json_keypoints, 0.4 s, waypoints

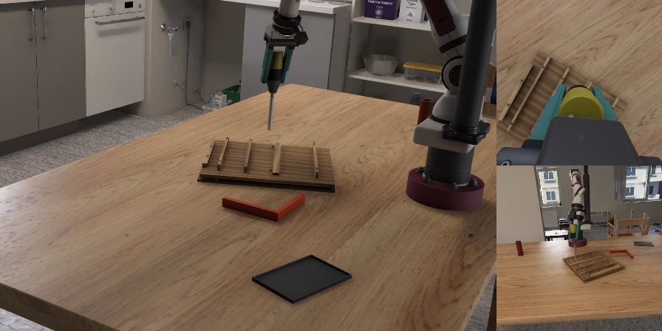R 470 -19 202, 24 -18 -95, -63 -78 -1, 38. Camera -309 1556 567, 44 -84 -32, -87 -49 6
{"arm": {"points": [441.2, 2.3, 316.9, 487.7, 3.3, 202.6, 451.5, -41.6, 202.1]}}

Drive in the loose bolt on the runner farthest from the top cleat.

{"arm": {"points": [360.8, -34.4, 321.6, 402.3, -41.1, 206.7, 369.6, -75.8, 206.9]}}
